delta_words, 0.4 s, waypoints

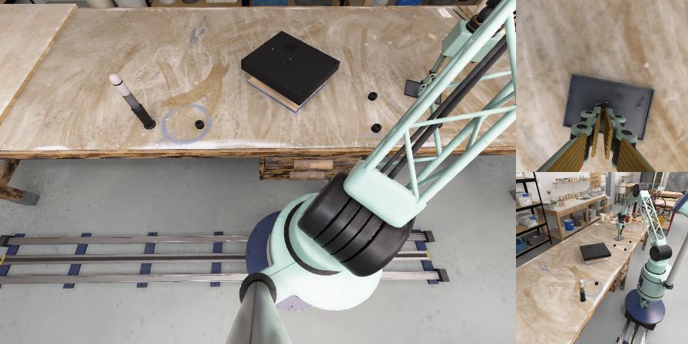R 709 627 678, 0 100 -1, 94 0 -35, 6. Base. Head -26 65. Camera 653, 0 91 42, 100 0 0

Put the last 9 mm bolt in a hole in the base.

R left 93 up 119 away 17 tipnear 5 cw 8 tipleft 12 close 2
